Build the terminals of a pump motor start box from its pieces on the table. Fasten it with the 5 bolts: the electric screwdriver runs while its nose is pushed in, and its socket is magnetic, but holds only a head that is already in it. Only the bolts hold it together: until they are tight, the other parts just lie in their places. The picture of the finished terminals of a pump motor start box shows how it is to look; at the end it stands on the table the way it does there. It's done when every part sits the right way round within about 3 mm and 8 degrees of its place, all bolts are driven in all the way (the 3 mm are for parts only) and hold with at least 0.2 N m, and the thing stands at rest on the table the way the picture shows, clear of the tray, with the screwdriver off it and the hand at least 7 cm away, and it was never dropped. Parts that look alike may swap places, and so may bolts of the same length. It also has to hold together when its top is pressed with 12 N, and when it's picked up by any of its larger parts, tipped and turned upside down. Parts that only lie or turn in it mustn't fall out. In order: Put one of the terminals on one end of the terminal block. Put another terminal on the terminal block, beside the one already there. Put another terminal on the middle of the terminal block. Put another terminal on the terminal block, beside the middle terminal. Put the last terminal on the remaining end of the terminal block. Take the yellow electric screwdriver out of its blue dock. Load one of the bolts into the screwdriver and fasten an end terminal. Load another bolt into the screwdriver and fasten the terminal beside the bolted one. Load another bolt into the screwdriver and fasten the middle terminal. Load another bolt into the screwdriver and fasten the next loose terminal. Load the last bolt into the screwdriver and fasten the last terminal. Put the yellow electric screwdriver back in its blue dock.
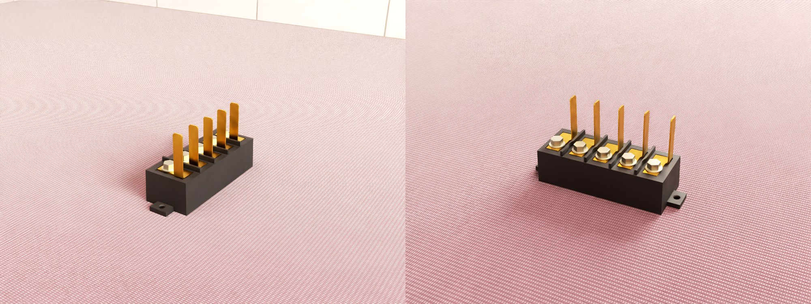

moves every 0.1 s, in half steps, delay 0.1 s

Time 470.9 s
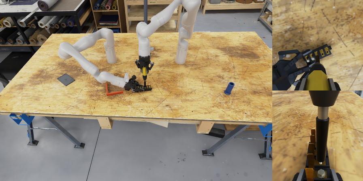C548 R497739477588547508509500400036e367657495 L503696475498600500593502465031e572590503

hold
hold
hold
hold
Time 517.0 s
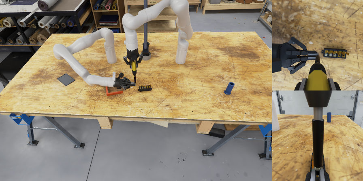C548 R481726476597524508508501400004e349667510 L485682475498600499599502512031e556594505

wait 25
L500500500
L500496500
L500488500
L500480500
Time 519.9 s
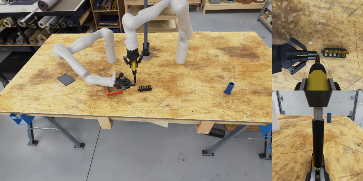C548 R481726476597524508508501400004e349667510 L485682475499600500599501511031e556594505

L500476500
L500478500
L500486500
R500502500
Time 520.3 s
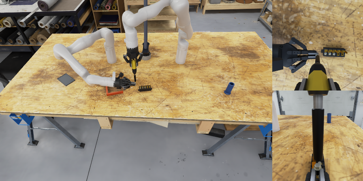C548 R481726476597524508508501400004e349667510 L485678475499600499599502511031e556593505

R500502500
hold
hold
Le499496508
hold
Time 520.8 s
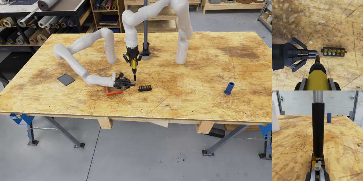C548 R481726476597524508508501400004e349668510 L485678474498600499599502511031e556593506

hold
hold
hold
hold
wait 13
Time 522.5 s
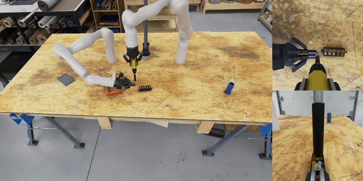C548 R481726476597524508508501400004e349668510 L485678474498600499599502511031e556593506

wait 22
L500500500
L498506500
L498514502
L498518502
L498514500
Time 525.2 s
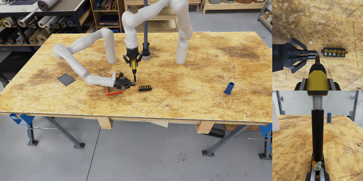C548 R481726476597524508508501400004e349668510 L484680475499600499599502511031e555593506

L500508500
L500506500
L500504500500498502500
L500502500500492500500
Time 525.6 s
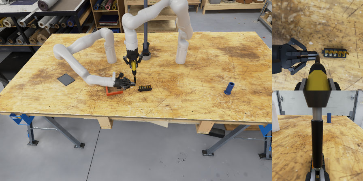C548 R481726476597524508508501400004e349668510 L484682475498600499599502512031e555594506

L500500500500482500500
L500496500500472500500
L500496500500466502500
L500496500498466500500
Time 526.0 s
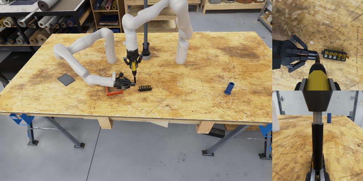C548 R481726476597524508508501400004e349668510 L485683475498600499596502529031e555593507

L498496502498466500500
L500496500500464500500
L500496498500462502500
L500496500500464500500
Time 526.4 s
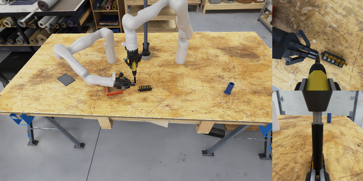C548 R481726476597524508508501400004e349668510 L485683475499600499585502553031e554592508

R500500500 L498496502498466500500
L500496500500464502500
L500496500500464502500
L500496500500464500500
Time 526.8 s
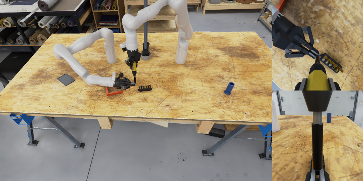C548 R481726476597524508508501400004e349668510 L485683475499600498566502575031e554591510

L498496502498464500500
L500498500500464502500
L500496500500464502500
L500496500500466502500
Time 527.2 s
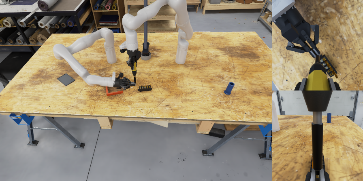C548 R481726476597524508508501400004e349668510 L485683475500600498544502590031e553591512

L498496502500474500500
L498498500500482500500
hold
hold
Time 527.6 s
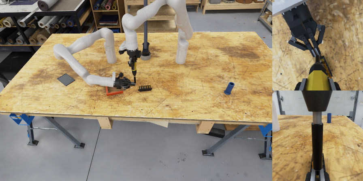C548 R481726476597524508508501400004e349668510 L485683476500600498534502594031e552590513

L500496500500500502500
hold
L500496500
hold
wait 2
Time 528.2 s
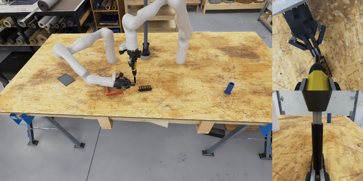C548 R481726476597524508508501400004e349667510 L485683476500600498534502594031e552590513

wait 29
R500502500500500500514
R500502500500500500508
hold
hold
L504500500
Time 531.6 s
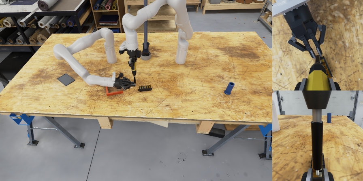C548 R481726476597524508508501400014e349668510 L485682476499600498534502594031e552590513

L508498499
R502500500500500500540 L518496501
R502500500500500502500 L534496501
R504506502499500506500 L552498504
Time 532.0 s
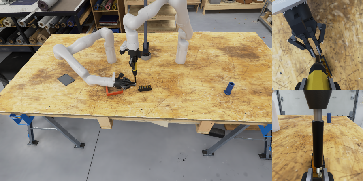C548 R481726476597524508508501400020e349668510 L488682476499600498534502594031e555588514

R508512501499500514500 L564500503
R518522503498498522500 L566500503
R526526500496498528500 L566506501
R530530502498500526500 L558508499
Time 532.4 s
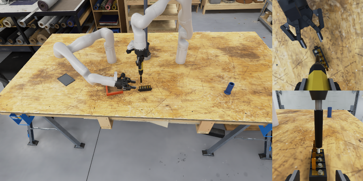C548 R484729476593535509509501400054e355657505 L501683476499600498534502594031e565583518

R534526503497500518500 L544514500
R538526503499500512500 L526520502
R542522503 L512526501
R540522503 L504522498
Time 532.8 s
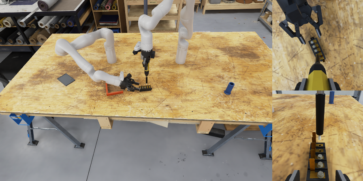C548 R492735477588546509509501400054e364653498 L509687476499600498534502594031e569581519

R534518503 L500516500
R526514504 L498510500
R516508501
R508506501
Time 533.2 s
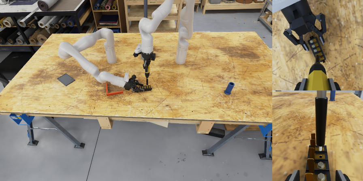C548 R498738477588546509509501400054e368657495 L509690476500600498534502594031e568582517

R504502500
hold
R500500500
R500500500500500500460
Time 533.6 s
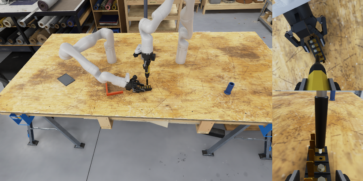C548 R499739477588546508509501400054e368658494 L509690476500600498534502594031e568582518

R500500500500500500460
R500500500500500500460
R500500500500500500460
R500500500500500500490
